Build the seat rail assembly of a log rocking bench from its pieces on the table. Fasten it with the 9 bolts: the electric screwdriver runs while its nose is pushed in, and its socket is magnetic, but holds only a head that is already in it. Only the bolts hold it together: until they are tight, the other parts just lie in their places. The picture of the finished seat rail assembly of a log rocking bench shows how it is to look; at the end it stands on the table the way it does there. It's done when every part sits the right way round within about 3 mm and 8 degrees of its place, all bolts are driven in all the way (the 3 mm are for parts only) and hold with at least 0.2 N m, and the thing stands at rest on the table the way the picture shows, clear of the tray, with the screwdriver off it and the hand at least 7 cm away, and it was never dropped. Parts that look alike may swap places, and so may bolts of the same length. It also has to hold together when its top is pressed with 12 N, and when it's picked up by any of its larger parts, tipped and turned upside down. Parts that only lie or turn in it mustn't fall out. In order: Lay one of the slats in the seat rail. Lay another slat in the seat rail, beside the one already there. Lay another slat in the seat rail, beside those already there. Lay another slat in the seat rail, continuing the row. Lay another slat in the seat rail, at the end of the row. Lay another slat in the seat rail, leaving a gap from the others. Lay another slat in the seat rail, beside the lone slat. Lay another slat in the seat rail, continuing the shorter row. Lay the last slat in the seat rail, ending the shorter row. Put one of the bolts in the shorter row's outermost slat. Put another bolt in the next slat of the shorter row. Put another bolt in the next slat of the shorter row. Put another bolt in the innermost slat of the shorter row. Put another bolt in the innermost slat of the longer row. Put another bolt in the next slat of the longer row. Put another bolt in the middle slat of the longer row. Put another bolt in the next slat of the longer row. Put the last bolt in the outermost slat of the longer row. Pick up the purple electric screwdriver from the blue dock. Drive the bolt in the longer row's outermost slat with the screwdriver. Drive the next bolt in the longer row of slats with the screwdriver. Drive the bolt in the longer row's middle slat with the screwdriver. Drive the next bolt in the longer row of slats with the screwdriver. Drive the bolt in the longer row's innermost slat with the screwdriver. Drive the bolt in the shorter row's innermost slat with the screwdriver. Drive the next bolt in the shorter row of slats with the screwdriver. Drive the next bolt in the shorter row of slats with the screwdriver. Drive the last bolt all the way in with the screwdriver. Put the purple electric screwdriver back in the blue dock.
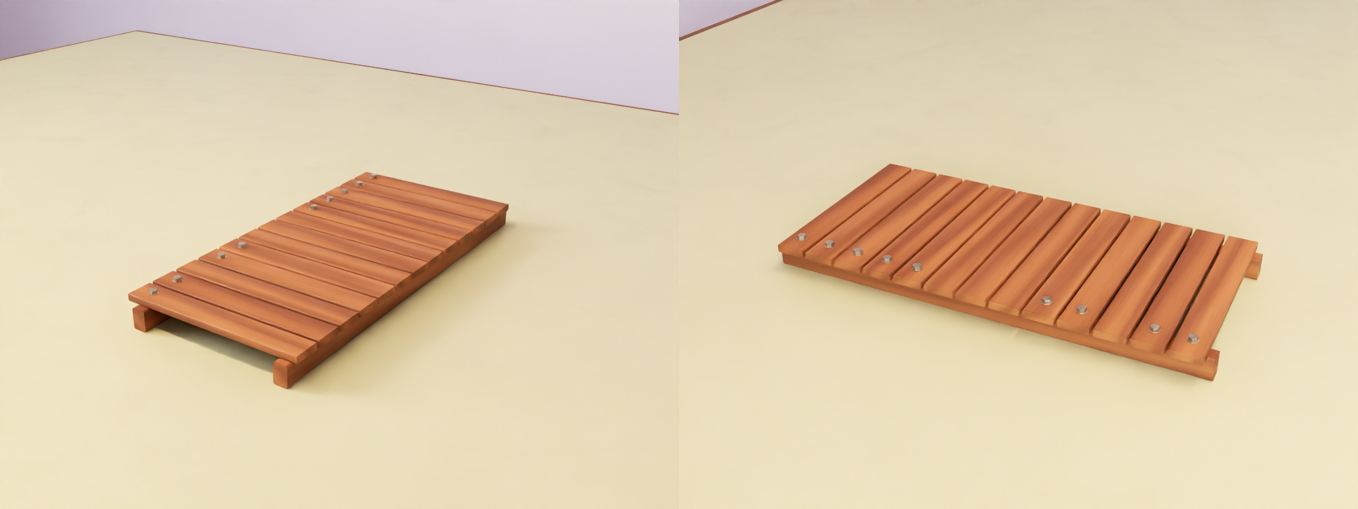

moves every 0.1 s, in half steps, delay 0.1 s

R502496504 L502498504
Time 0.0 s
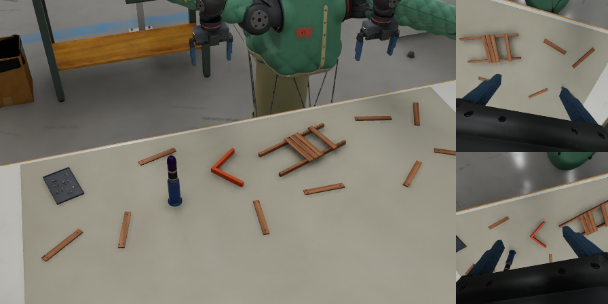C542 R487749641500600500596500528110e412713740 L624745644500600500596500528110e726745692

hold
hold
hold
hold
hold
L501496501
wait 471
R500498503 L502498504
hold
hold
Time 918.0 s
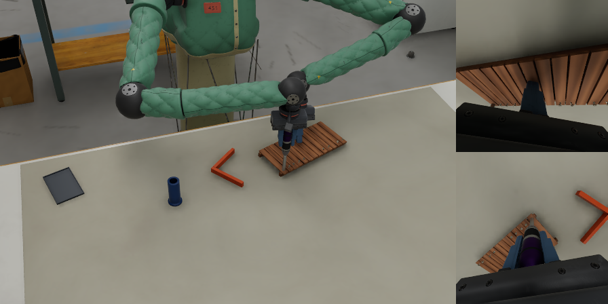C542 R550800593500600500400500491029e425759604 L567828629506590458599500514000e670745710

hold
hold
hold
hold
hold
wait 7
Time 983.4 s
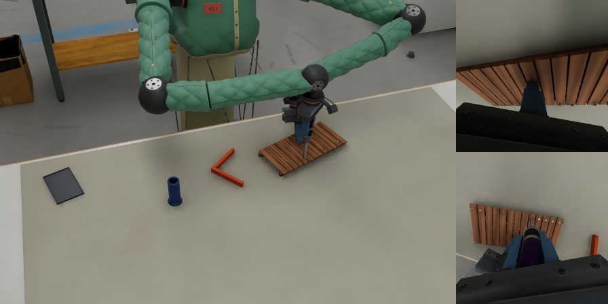C542 R569797607500600500444500417029e444753603 L567828629506591458599500514000e670746710

R496498502
hold
hold
R500496500
hold
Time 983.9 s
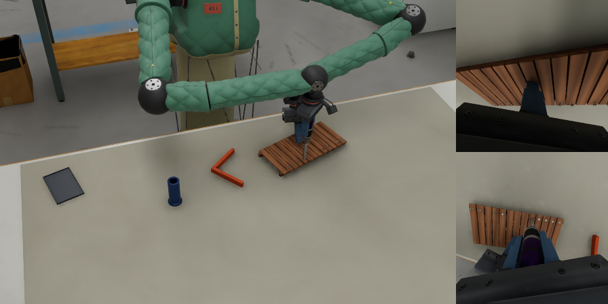C542 R569797607500600500444500417029e443753603 L567828629506591458599500514000e670746710

hold
R497496500
hold
hold
R499496501
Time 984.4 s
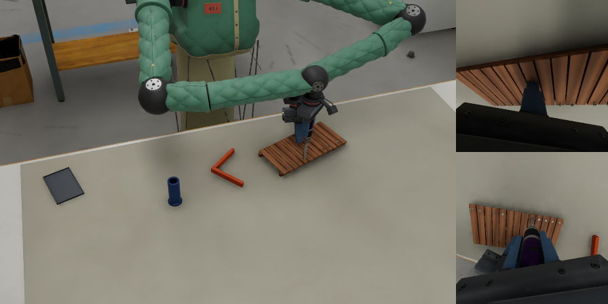C542 R569797606500600500444500417029e443753603 L567828629506591458599500514000e670746710

hold
hold
hold
hold
R499502501
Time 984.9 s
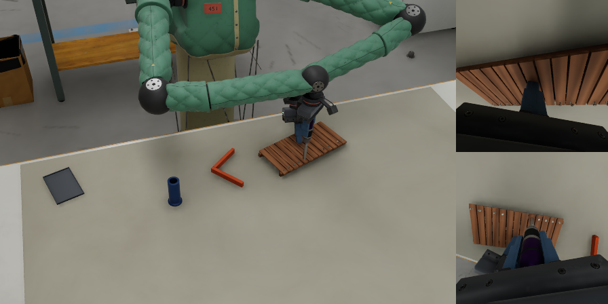C542 R569797606500600500444500417029e444753603 L567828629506591458599500514000e670746710

R499506501
R497510500
hold
hold
hold
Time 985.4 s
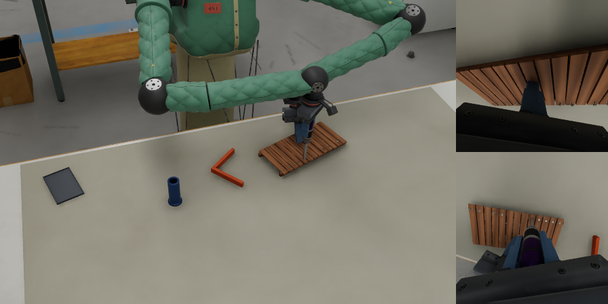C542 R569798606500600500444500417029e444754603 L567828629506590458599500514000e670746710

R499506501
R500506503
R500506503
R499506501
hold
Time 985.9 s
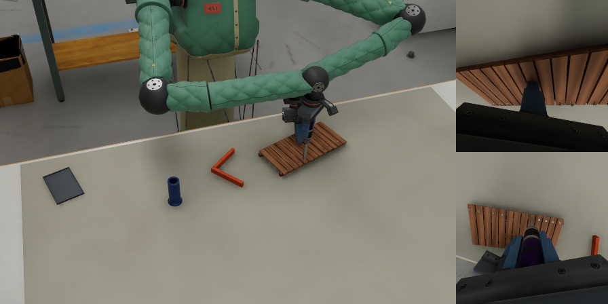C542 R570798606499600500444499417029e444753603 L567828629506590458599500514000e670746710

R497506500500500497500
hold
R497508500
hold
R499506501
